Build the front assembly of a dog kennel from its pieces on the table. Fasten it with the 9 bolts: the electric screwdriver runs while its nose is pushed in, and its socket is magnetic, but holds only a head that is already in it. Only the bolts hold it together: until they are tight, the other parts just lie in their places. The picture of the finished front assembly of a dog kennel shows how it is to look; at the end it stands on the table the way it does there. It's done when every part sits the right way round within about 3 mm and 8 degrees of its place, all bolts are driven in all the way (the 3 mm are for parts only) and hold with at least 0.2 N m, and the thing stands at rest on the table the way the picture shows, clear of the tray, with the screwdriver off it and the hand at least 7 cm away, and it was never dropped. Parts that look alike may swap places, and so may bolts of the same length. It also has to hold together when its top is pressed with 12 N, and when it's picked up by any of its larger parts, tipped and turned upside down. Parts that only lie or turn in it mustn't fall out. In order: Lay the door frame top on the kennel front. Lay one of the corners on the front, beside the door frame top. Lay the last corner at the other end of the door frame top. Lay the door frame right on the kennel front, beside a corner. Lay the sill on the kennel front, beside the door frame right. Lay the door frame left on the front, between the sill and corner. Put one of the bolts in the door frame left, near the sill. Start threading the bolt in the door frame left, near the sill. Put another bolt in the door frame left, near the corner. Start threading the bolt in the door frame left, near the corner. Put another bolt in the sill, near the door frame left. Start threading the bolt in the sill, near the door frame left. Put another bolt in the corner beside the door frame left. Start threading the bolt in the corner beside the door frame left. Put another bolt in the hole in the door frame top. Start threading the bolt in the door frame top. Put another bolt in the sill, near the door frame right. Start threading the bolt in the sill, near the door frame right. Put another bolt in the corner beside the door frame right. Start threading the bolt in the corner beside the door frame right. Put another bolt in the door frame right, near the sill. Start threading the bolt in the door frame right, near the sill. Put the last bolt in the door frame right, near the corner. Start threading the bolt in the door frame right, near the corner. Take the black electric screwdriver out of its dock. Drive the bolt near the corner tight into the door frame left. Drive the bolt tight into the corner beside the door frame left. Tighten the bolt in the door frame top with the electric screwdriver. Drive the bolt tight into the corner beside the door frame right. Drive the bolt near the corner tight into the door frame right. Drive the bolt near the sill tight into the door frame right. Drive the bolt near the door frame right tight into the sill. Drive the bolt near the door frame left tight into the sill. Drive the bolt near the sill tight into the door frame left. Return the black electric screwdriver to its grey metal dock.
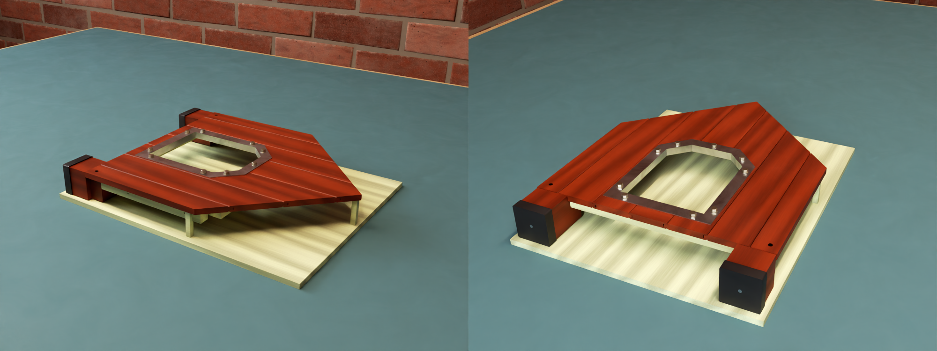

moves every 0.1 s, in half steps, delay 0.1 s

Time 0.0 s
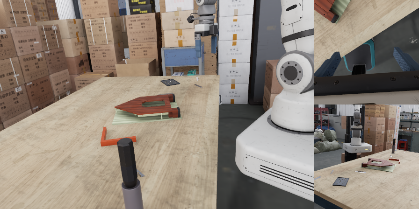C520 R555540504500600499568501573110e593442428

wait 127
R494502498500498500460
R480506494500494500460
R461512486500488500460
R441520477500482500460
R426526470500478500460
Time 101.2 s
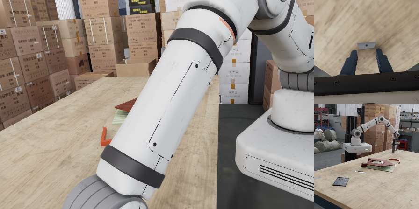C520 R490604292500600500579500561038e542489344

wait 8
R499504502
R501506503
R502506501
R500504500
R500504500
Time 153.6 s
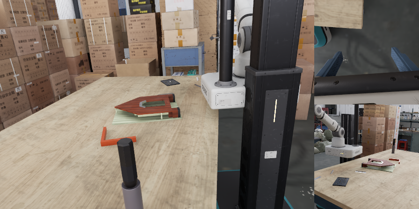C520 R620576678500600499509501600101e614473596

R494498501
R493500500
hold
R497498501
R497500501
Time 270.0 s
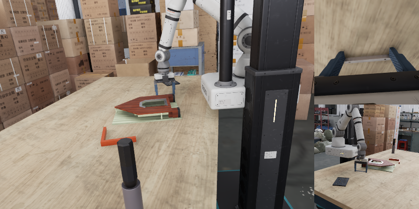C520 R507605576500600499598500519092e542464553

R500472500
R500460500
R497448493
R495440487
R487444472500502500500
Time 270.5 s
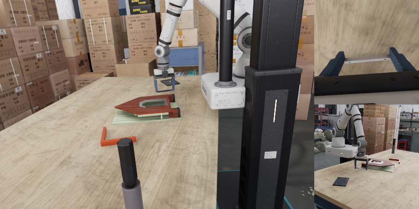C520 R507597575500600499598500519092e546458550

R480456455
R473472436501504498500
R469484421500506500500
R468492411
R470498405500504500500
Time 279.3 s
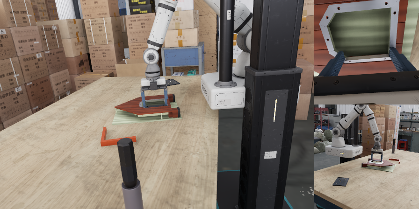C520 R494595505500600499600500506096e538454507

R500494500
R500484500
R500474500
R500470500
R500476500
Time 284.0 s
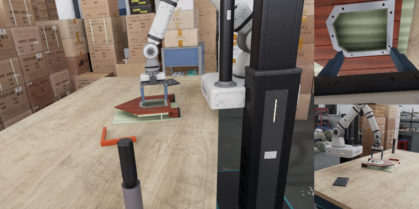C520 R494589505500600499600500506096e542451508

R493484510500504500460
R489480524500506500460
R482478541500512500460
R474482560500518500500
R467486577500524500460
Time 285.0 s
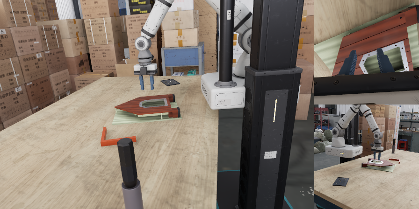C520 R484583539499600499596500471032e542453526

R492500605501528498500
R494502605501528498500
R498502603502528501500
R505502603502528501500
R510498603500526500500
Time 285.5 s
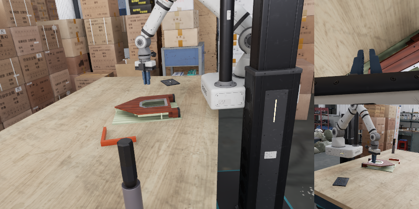C520 R483583567499600499585500448011e542458541

R515498607501526498500
R521498608503526499500
R529498607502526501500
R533496605500526500500
R537498602500526500500
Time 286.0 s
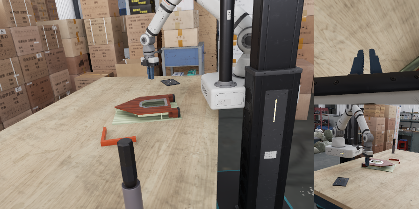C520 R488583592500600499572500430011e544461553

R539502599500526500500
R543502597503524499500
R547502595503524499500
R554502592500524500500
R558498592500524500500
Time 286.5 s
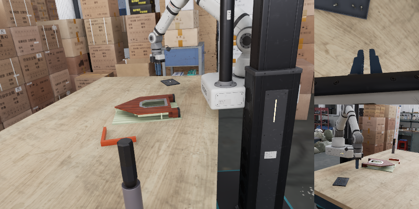C520 R501583621500600499552500415011e552467569

R560498589500524500500
R562502583500524500500
R559506574503522499500
R549510560501518498500
R532514541500512500500
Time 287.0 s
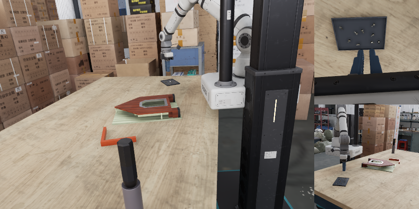C520 R515584640499600500535500406011e559470578

R521516526500508500500
R513514513
hold
hold
hold
hold
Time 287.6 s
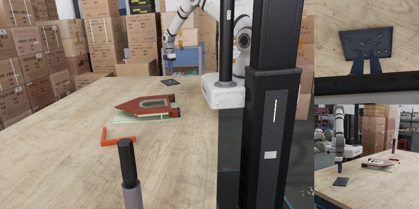C520 R519587645500600499530499405011e561474582

hold
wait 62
R500500500502494501500
R499504502502482501500
R496506502501466503500
R493510503501450503500
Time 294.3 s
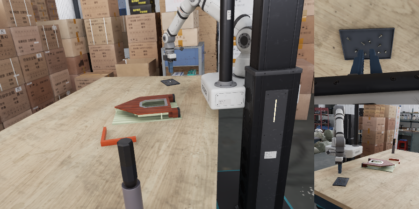C520 R519587645499600500543500410011e561474583

R492512504503438502500
R491514506503430502500
R491516506503424502500
R492516504505422503500
R492514504505422503500
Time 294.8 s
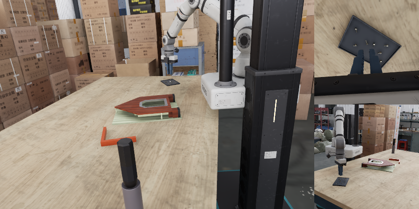C520 R517591647496600501588504453011e560477584

R492514504505424503500
R491516506505424503500
R493516507508422503500
R493514507508422503500
R494514506509424501500
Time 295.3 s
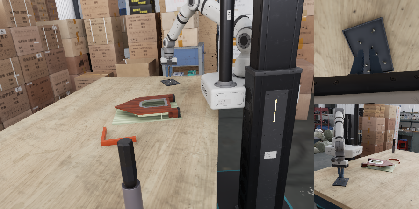C520 R515595649492600502598508516011e559479585

R494516506509424501500
R494516506509422501500
R494516506510426500500
R494514506510432500500
R493512503509440501500
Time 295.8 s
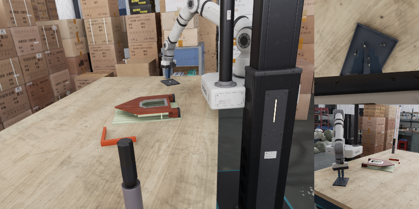C520 R513600650489599504561504579011e559483587

R496508502507454500500
R499506502504472501500
R497502501503488499500
R500500500
R500498500500500500500
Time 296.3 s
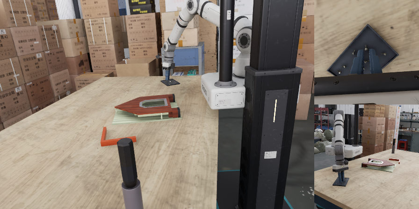C520 R512601651488599505541501591011e558484587

hold
hold
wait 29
R501502498500498500500
R501506498500494500500
R501510498500492500500
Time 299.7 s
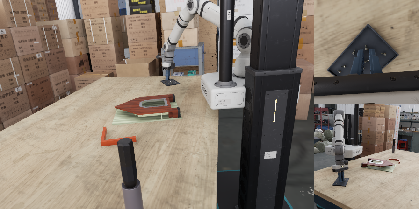C520 R512601651488599505540501592011e558484587

R503510499
R503508499
R501508498
R501508498
R500506500
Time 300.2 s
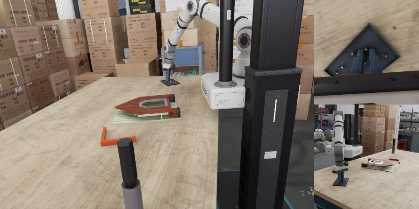C520 R513604651487599504537501593011e558485588

R500504500
R500500500
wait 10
R500500500500500500497
R500500500500500500507
hold
R500500500500500500507
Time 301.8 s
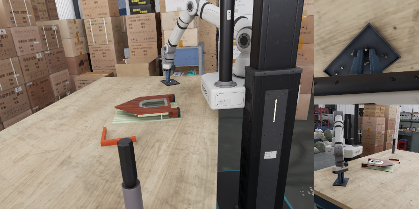C520 R513604651487599504537501593009e558486588

R500500500500500500507
R500500500500500500507
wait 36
R500498500
R500490500
R500474500
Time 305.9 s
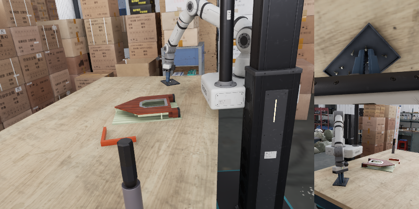C520 R513604651487599504537501593006e558485588

R498456499
R496442495499500502500
R495434487497502501500
R490436472491504499500
R483450447485508497500
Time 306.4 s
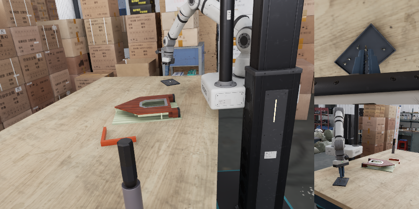C520 R512591649487599503538502592006e560478585

R477468424479512498500
R476484404475514498500
R475492391472516495500
R474498386468518493500
R476500385470518491500
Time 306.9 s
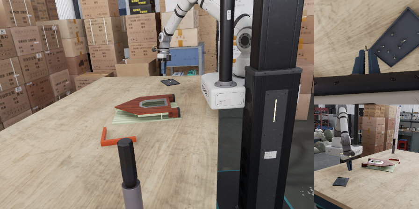C520 R505584623490598481551521583006e556470576

R481500386470518491500
R485498383471518490500
R490496382470518487500
R495494383468518486500
R495496383470518484500
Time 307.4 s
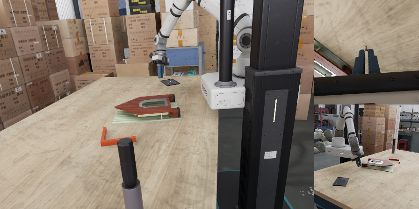C520 R501584592494590457567535566006e551466568

R495498383471516483500
R497498382469516481500
R502498383470518480500
R505500382471518478500
R507500379471518475500
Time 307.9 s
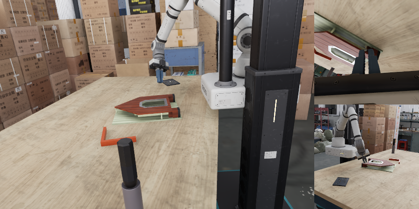C520 R501583564500578438580537547006e547466563

R509500380472516474500
R512498382471516471500
R515498385471516471500
R518502387471516468500
R518506391472516467500
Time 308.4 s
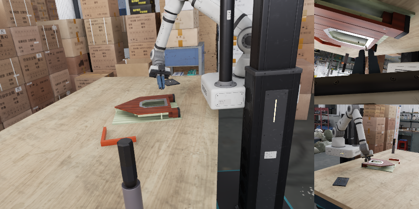C520 R504583533507559420594524526006e540467555

R517508403475514469500
R519514419480512472500
R516518441486510478500
R511520462490506486500
R508516481
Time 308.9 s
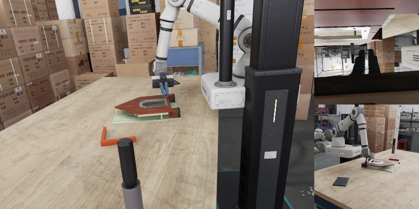C520 R508587511510540409599503512006e530475549

hold
R500502500500500500500
hold
R500500500
hold
hold
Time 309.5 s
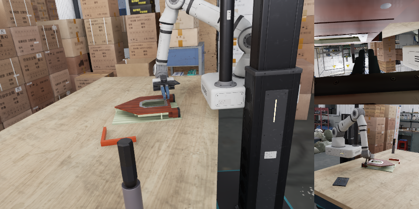C520 R509588510510540409599502512006e530477549

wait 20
R496500492
R490502483
R485504475501500498500
R482504469
R484504470
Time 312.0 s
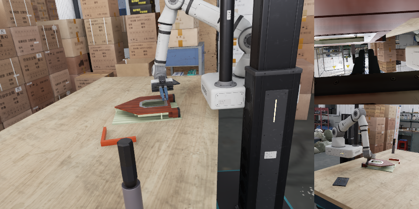C520 R506588506510540409599501512006e528477547

R488506475
R494506484
R498506492
R499504497
hold
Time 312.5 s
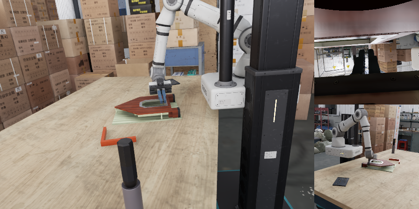C520 R504590501510540409599501512006e526478543

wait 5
R500500500
R500502500
R500504500
R501506498
hold
R501504498
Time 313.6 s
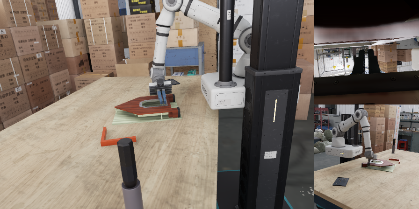C520 R504591501510540409599501512006e525479543

hold
hold
R500500500
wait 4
R500500500500500500504
R500504500
hold
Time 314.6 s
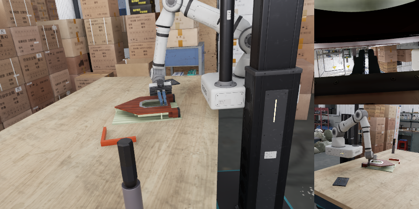C520 R504592501510540409599501512006e525480543

R500504500
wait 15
R501502503
hold
hold
hold
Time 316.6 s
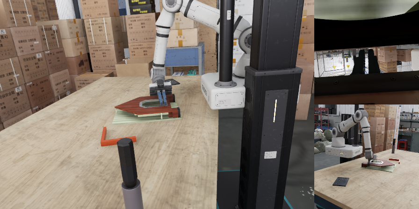C520 R504592501510540409599501512006e525480544

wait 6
R500502500500500500515
R500502500500500500505
hold
hold
R500498500
hold
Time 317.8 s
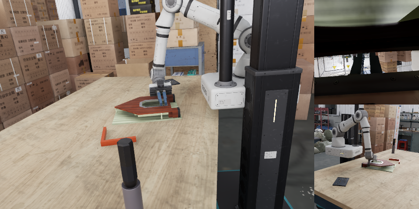C520 R504592501510540409599501512011e525480544

hold
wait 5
R502496501
R503490499501498503503
R506486499502490511500
R509484497504482522500
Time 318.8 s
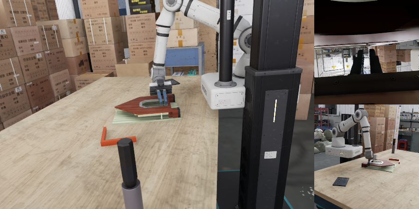C520 R505590501512541409599505515012e526478543

R518486495508470534500
R526490494510458546500
R528494495509450552500
R524496497506448552500
R522498500504446551500
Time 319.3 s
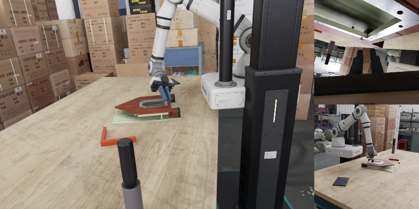C520 R511588500524554420577539550014e529470536

R521498502504446551500
R519500503504444548500
R518500505502442547500
R515500506499442545500
R514500507498440542500
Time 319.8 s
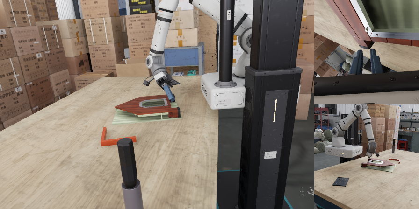C520 R515588501534569436519561577014e533462529

R512502508498438542500
R509502508498438542500
R506502509498438539500
R503502509497436537500
R500502507495436535500
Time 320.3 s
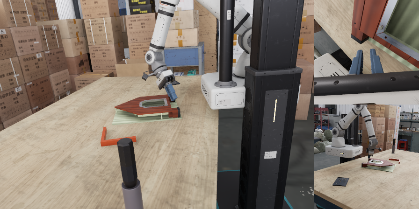C520 R517589503537580453459559570014e536458524

R499502509494434534500
R496500509495434533500
R493500507496434531500
R491502506496432531500
R491502506494432530500
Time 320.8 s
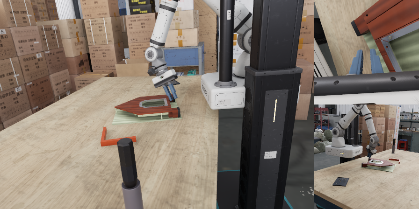C520 R516589505533590473410539520014e540453517

R489500505494432527500
R488500504495430525500
R484502502498430525500
R484502502498430525500
R484502499497430522500
